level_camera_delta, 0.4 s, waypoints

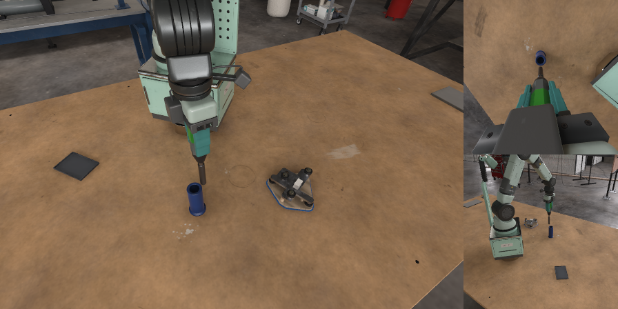R -59 345 338, 1 100 0, -46 0 89, 33. Camera 605, 2 75 67, 100 -3 0

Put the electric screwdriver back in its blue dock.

R478507494500503501467
